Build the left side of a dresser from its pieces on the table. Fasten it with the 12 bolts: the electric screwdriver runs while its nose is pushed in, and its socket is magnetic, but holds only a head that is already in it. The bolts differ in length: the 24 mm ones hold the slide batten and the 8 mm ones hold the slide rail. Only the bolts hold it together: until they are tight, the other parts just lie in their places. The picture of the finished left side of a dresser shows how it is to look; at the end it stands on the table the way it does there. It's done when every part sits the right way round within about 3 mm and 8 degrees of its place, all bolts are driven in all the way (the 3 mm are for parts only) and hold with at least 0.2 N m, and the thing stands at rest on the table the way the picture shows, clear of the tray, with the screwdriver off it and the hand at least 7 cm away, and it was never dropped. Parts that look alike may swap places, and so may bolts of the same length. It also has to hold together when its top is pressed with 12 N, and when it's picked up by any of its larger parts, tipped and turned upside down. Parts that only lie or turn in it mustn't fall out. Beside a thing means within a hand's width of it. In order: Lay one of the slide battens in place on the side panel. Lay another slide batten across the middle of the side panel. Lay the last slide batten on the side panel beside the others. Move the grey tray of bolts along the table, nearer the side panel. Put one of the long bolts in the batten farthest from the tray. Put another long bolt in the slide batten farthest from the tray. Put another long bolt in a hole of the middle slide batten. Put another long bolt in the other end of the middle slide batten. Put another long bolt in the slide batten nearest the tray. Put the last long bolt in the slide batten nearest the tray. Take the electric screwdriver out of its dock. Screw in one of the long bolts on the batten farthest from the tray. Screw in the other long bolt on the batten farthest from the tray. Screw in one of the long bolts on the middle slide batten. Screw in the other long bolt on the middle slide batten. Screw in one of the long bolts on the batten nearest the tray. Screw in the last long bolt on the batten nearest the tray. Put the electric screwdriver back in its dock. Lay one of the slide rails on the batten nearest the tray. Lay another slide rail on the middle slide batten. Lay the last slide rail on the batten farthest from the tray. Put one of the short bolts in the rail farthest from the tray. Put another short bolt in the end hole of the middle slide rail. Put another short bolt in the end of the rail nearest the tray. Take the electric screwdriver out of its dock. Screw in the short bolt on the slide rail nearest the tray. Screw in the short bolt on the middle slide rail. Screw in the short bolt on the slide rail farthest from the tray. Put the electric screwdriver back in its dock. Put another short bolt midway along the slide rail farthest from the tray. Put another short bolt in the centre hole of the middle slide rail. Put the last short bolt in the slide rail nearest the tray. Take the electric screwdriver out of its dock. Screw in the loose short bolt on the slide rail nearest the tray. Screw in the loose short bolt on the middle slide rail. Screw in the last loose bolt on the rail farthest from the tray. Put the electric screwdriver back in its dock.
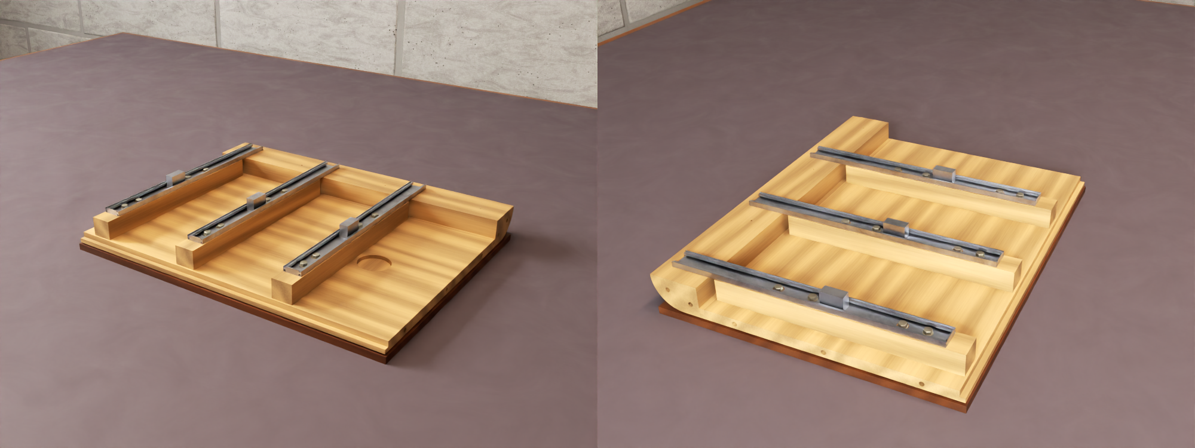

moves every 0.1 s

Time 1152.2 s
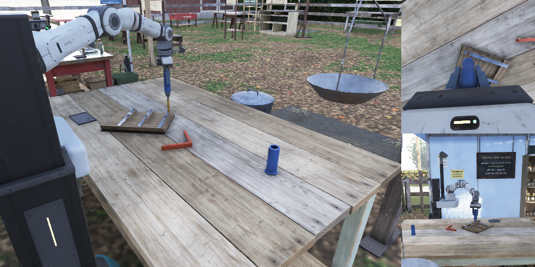C525 R460594600503600501529500404032e418516519

hold
hold
hold
hold
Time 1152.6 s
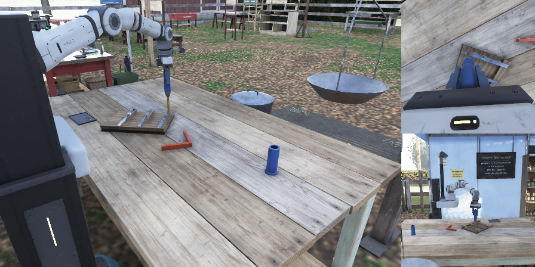C525 R460594600503600501529500404032e418516519

hold
hold
hold
hold
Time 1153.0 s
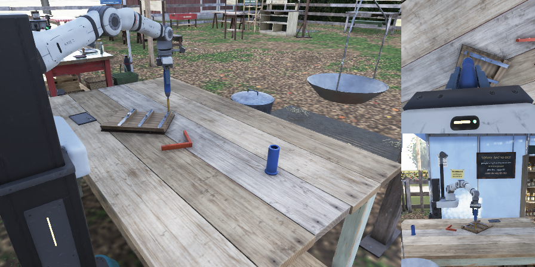C525 R460594600503600501529500404032e418516519

hold
hold
hold
hold
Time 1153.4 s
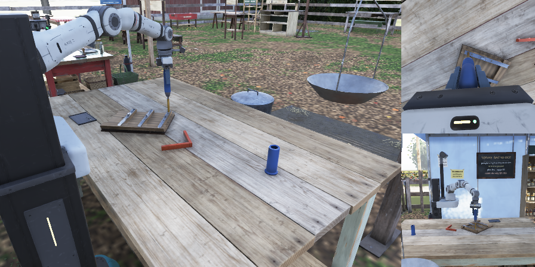C525 R460594600503600501529500404032e418516519

hold
hold
hold
hold
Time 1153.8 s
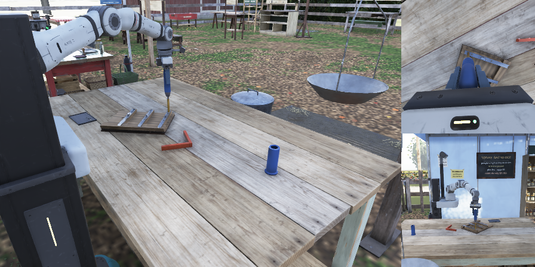C525 R460594600503600501529500404032e418516519

hold
hold
hold
hold
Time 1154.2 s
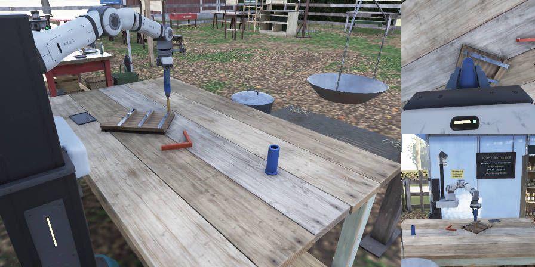C525 R460594600503600501529500404032e418516519

hold
hold
hold
hold
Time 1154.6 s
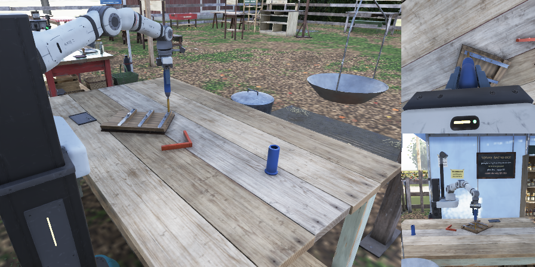C525 R460594600503600501529500404032e418516519

hold
R500493500
R500483500
R500475500
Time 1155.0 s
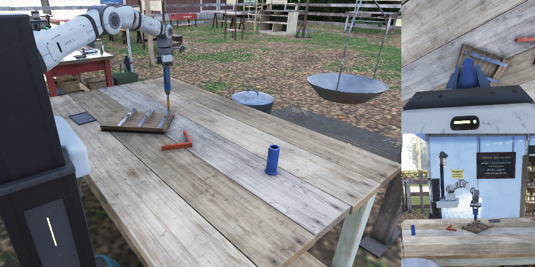C525 R460592600502600501528500404032e417515518

R500476499
R503485496
R506491493
R513490485
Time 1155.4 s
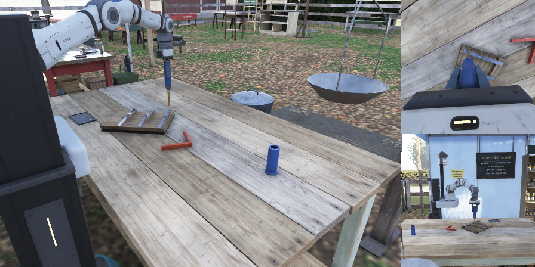C525 R462584598503600501529500404032e418511517

R521485477
R528481469
R532478464
R533478462
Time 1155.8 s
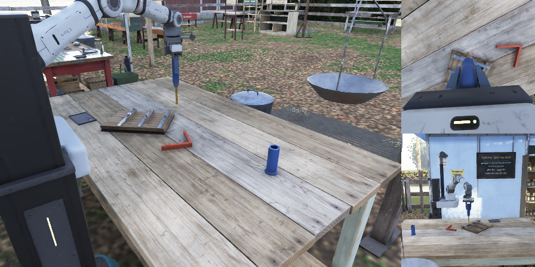C525 R475577584502600501529500404032e422500509

R532480462
R532482462
R532482462
R533482461
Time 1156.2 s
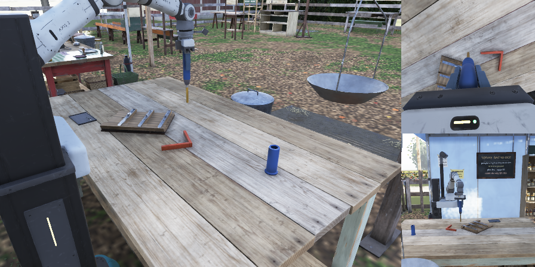C525 R489569568502600501529500404032e428492499

R534484460
R534486460
R534487459
R534489459
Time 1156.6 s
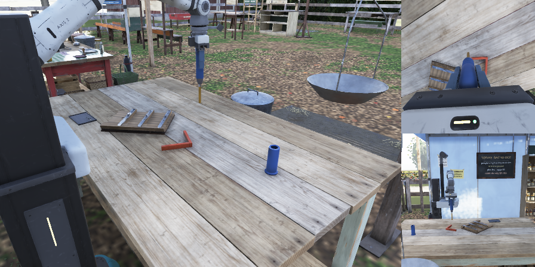C525 R503564550502600501529500404032e434487490

R534491460
R534493460
R534495460
R534498460
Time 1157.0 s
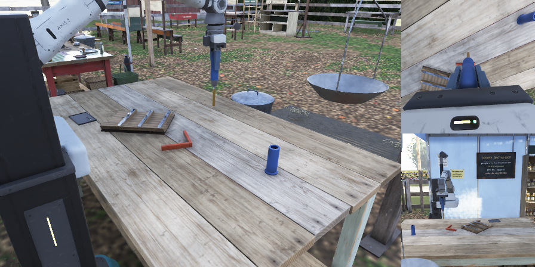C525 R518561533502600501529500404032e441487481

R535500460
R535502460
R534504460
R534504461
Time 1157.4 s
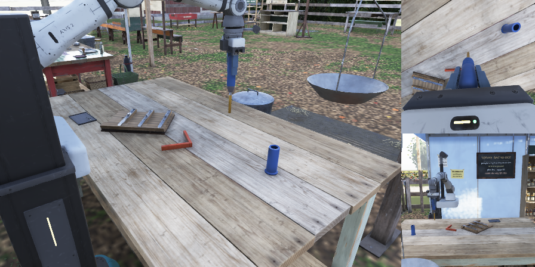C525 R533563516502600501528500404032e449492473

R533503461
R531502464
R528502468
R520502477
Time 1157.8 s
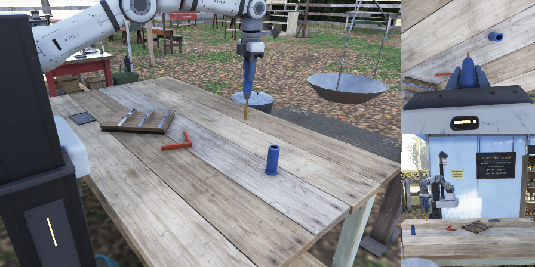C525 R546564501502600501528500404032e458501467

R512501486
R505500494
R502499498
hold
